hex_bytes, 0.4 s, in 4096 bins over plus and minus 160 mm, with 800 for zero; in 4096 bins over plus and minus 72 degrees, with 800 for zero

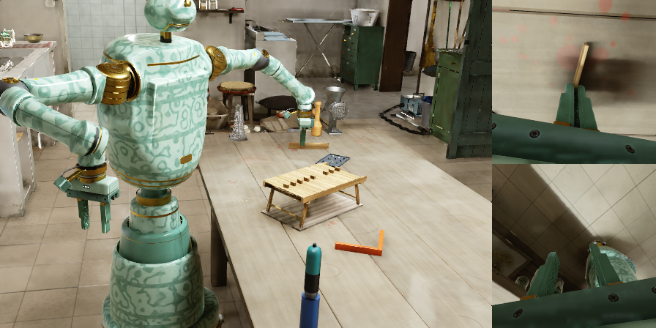R -340 569 1137, 0 100 0, -95 0 31, 44. L 272 717 2300, 0 100 0, -2 0 100, 3. Base. Camera 1507, 1 34 94, 100 -2 0

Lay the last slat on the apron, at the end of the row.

8008008008008008009A67FC7FF7C8800800800FED800800800
